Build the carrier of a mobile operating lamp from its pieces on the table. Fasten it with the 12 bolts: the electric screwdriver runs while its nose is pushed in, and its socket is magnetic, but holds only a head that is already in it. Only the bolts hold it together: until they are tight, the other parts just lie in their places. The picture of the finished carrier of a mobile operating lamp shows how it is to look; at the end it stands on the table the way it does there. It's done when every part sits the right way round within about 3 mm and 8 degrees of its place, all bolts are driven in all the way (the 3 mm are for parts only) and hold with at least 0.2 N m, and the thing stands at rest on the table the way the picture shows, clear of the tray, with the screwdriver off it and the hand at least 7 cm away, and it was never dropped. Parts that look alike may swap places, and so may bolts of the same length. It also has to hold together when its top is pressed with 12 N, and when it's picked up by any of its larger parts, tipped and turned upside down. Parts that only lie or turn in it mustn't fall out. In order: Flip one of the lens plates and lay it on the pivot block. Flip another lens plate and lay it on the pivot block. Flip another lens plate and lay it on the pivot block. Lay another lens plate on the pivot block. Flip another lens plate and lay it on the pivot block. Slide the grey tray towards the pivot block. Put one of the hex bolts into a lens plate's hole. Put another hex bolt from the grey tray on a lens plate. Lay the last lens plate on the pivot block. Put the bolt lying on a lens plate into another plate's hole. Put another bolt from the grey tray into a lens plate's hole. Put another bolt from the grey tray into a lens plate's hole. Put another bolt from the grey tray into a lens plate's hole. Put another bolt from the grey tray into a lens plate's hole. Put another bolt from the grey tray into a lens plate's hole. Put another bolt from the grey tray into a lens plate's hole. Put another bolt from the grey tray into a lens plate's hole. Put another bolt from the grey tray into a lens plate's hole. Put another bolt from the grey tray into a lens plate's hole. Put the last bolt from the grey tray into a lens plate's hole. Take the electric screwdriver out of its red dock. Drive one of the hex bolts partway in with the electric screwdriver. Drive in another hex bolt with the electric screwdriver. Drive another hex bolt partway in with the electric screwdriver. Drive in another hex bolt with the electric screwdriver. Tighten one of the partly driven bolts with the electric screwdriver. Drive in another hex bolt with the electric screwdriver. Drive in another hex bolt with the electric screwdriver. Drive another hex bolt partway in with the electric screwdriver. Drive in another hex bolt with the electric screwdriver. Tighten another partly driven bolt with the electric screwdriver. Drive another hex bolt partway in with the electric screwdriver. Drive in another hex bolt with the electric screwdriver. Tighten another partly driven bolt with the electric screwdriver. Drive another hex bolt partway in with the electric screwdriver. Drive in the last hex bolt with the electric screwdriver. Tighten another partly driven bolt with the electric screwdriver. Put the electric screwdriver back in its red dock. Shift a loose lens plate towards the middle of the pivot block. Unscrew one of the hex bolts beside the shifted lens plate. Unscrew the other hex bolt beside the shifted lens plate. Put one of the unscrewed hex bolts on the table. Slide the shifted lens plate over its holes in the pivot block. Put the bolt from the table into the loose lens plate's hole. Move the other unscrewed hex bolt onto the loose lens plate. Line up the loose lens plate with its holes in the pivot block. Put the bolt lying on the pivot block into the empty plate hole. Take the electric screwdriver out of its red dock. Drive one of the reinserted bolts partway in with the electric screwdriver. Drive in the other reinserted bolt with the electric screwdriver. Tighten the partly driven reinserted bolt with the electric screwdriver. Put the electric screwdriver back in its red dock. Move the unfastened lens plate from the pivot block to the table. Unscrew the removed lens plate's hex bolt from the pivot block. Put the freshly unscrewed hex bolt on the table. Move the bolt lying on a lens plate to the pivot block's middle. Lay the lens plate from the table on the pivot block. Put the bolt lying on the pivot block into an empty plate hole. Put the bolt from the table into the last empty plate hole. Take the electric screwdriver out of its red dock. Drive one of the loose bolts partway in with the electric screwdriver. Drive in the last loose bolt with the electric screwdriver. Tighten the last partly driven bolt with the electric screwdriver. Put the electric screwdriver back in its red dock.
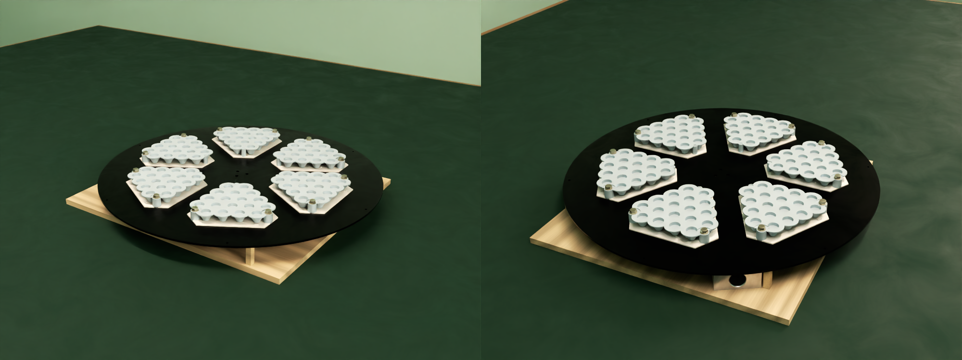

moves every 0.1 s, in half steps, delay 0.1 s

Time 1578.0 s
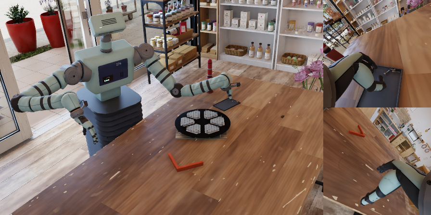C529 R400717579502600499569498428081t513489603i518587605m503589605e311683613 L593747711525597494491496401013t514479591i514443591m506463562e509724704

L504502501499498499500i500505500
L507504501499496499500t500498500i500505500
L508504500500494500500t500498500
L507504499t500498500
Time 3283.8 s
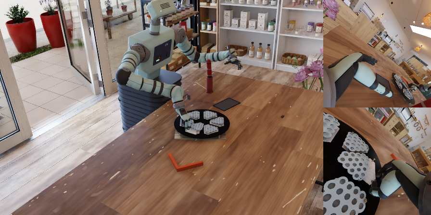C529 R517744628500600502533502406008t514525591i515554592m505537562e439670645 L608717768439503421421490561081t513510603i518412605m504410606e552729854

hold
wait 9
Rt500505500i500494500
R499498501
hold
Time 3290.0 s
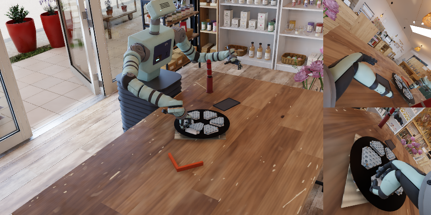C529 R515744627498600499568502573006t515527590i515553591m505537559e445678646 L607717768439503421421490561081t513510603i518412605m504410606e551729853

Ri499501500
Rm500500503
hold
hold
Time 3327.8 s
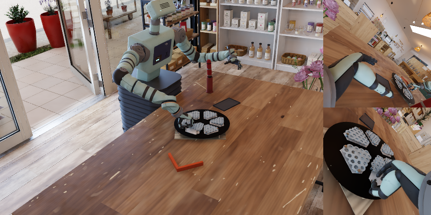C529 R516744627496600500600504507008t514525591i515554591m506537562e434668646 L607717768439503421421490561081t513510603i518412605m504410606e552729853

R497496503499570499500
R497496503501568499500
R497496503501568499500
R499496501500572500500
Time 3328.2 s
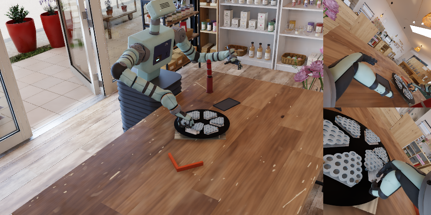C529 R516744628498600503590503456008t514525591i515554591m506537562e434663647 L608717768439503421421490561081t513510603i518412605m504410606e552729853

R500496500497574500500
R499494499497572500500
R499496499499572499500
R499498501497572500500
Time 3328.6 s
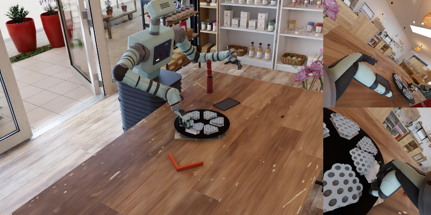C529 R517744628500600503553503415008t514525591i515554591m506537562e437666646 L607717768439503421421490561081t513510603i518412605m504410606e552729853

R499498501499564501500
R499496501499548501500e538506496
R499496501499530501500
hold
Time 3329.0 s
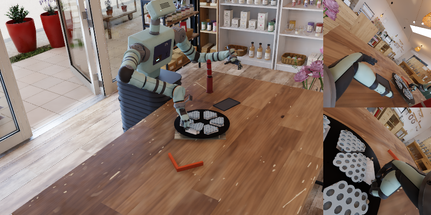C529 R517744628501600502518502402008t514525591i515554591m506537562e444667645 L608717768439503421421490561081t513510603i518412605m504410606e552729853

hold
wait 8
Rt500501499i500499500
R499498501t501505499i501495500
hold
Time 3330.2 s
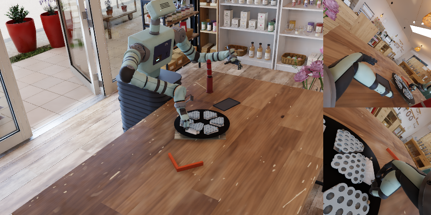C529 R517744628500600502517502402006t514526590i515553591m506537562e444667645 L608717768439503421421490561081t513510603i518412605m504410606e552729853

Ri500495500
Ri500495500
Ri500495500
Rt500502500i501495500
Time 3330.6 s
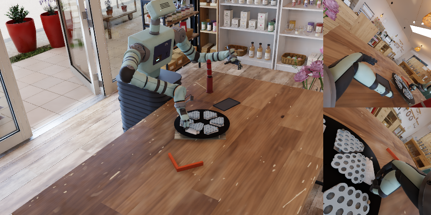C529 R517744628500600502517502402000t515530590i515547592m506537562e444667645 L608717768439503421421490561081t513510603i518412605m504410606e552729853

Rt500503501i500500499
Rt500503501i500501500
R500498503t500504500
Rt500505500
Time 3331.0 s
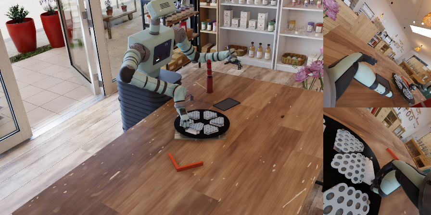C529 R517744628500600502518502402000t515533591i516547592m506537562e444667645 L607717768439503421421490561081t513510603i518412605m504410606e551729853

Rt500501499i500498499
Rt500502498i501495498m500500498
Ri501495497m500500497
Rt500504498
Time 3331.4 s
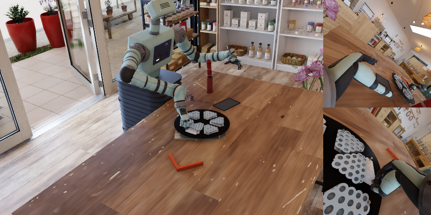C529 R517744628500600502518502402000t515532591i516546592m506537561e444668645 L608717768439503421421490561081t513510603i518412605m504410606e551729853

Rm500500497
hold
Ri501496498m500500497
R499498501
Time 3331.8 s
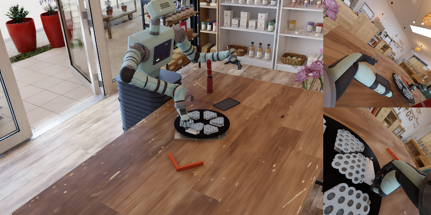C529 R517744628500600502517502402000t515533591i516547592m506537557e444667645 L608717768439503421421490561081t513510603i518412605m504410606e551729853

R499498501500492500500t501504498m500500498
R499498501500482500500m500500498
R499498501500468500500
R497498500500454500500
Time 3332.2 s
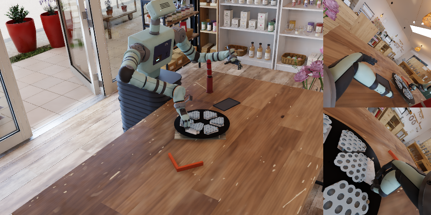C529 R517744628500600502531502405000t515533591i516547592m506537555e442667645 L608717768439503421421490561081t513510603i518412605m504410606e551729853

R497496500501448499500
R497496500501448499500
R497496500500448500500i500496498
R499496499500448500500
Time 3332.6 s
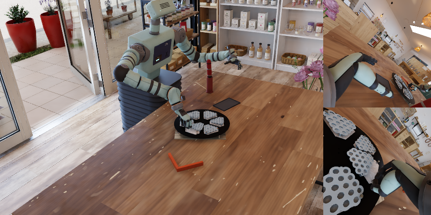C529 R517744628499600502566502425000t515533591i516546592m506537555e436665646 L607717768439503421421490561081t513510603i518412605m504410606e551729853

R500498500501448499500
R499498501501448499500
R499498501500446500500
R499498499500446500500e508488500
